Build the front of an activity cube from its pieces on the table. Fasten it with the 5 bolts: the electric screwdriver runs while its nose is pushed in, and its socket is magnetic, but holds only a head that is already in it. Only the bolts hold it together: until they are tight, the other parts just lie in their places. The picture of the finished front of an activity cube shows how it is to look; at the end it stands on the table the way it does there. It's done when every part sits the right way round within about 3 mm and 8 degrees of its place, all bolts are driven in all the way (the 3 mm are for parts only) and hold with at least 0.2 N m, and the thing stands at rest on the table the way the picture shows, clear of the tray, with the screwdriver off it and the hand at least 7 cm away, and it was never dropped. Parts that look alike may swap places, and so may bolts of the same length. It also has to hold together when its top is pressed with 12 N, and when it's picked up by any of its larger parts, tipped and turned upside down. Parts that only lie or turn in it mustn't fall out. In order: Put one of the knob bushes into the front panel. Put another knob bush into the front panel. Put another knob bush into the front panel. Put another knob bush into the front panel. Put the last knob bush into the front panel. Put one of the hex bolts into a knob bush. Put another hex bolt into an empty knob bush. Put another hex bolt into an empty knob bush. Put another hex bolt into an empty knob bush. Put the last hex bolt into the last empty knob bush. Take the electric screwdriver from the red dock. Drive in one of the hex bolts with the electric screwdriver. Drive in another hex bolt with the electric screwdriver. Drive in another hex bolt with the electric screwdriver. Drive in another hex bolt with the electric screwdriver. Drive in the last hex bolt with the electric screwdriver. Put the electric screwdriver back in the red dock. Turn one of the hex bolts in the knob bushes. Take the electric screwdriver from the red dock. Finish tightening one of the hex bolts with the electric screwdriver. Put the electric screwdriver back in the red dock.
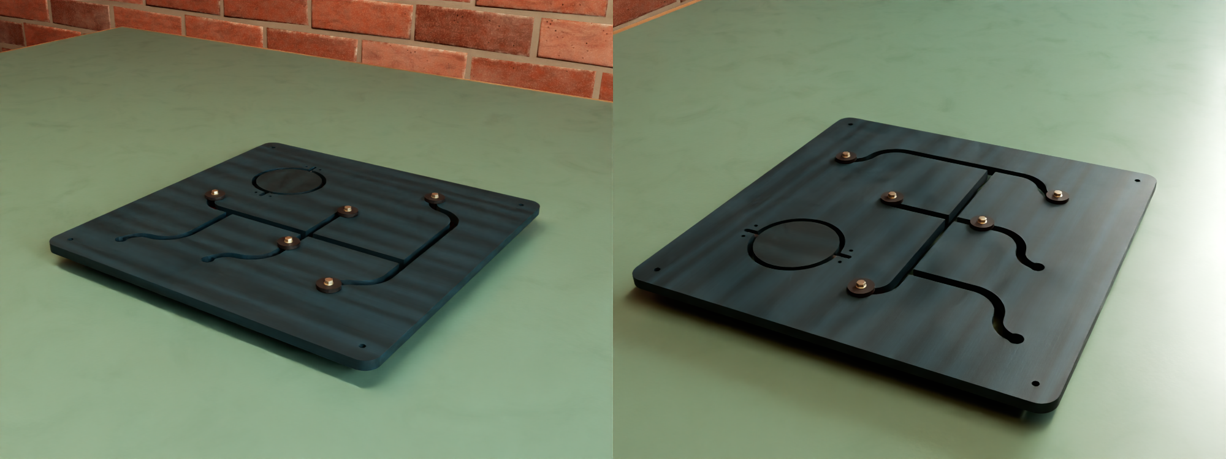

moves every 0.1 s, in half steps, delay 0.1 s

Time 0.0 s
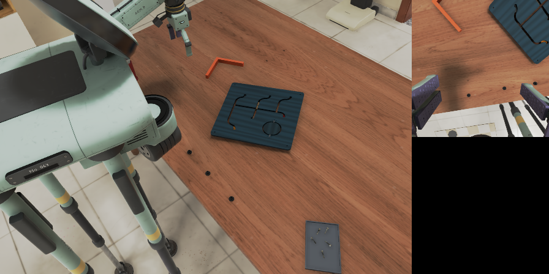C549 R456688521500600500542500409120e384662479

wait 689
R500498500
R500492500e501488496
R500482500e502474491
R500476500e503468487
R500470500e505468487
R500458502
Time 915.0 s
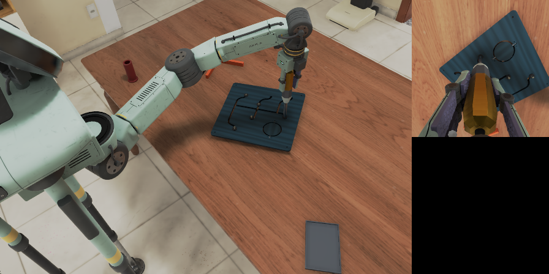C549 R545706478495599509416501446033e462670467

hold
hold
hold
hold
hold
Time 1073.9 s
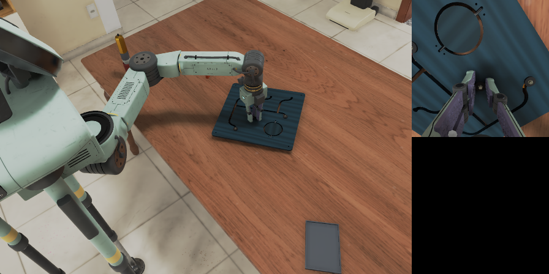C549 R516743478500600500413500450017e427691486

hold
R500500500500500500500
hold
hold
R500504500
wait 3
R500506500
hold
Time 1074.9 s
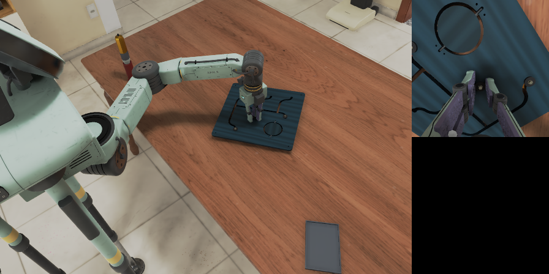C549 R516743478500600500413500450017e427692486

R500506500500498500500
R500508500500492500500
R500508500500486500500
R500508500500480500500
R500508502498480500500
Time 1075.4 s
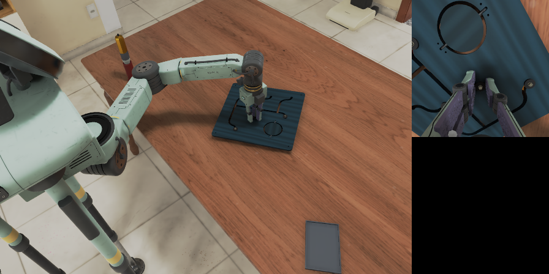C549 R516743478500600501418501443017e427692486

R500508502498480500500
R500508502500478500500
R502508500500478500500
R502508500500484500500
hold
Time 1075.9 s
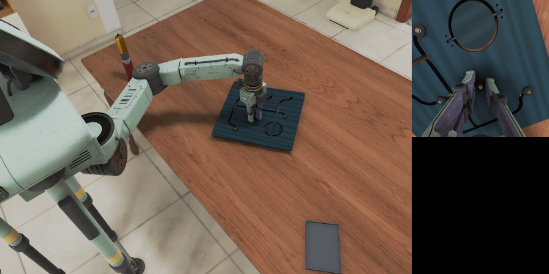C549 R516743479500600500428500431017e427693485

hold
hold
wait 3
Re518594480
hold
hold
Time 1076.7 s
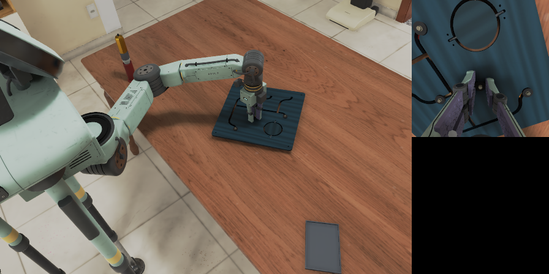C549 R516743479500600500429500430017e429704483

hold
hold
hold
hold
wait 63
R500506498498496500500
